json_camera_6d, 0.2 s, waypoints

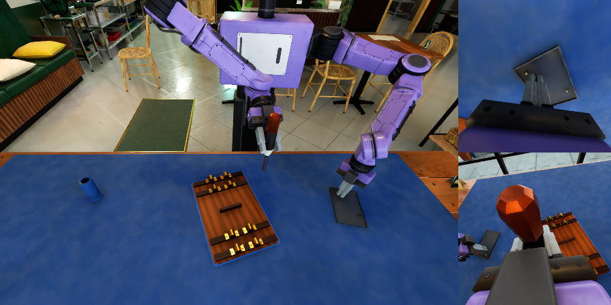R 120 -14 617, 13 96 -26, -98 10 -14, 35. L 405 143 755, -11 78 61, 64 53 -56, 3. Base. Camera 634, 2 -74 -68
{"right": {"position": [0.120, -0.014, 0.617], "rotation": [0.113, -0.271, -0.956, -0.985, 0.099, -0.145], "gripper": 0.035}, "left": {"position": [0.405, 0.143, 0.755], "rotation": [0.758, -0.329, 0.563, 0.642, 0.528, -0.556], "gripper": 0.003}, "base": [0.000, 0.000, 0.000]}

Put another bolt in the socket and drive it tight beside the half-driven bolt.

{"right": {"position": [0.120, -0.015, 0.616], "rotation": [0.113, -0.271, -0.956, -0.985, 0.099, -0.145], "gripper": 0.026}, "left": {"position": [0.405, 0.137, 0.749], "rotation": [0.758, -0.329, 0.563, 0.643, 0.527, -0.556], "gripper": 0.005}, "base": [0.000, 0.000, 0.000]}
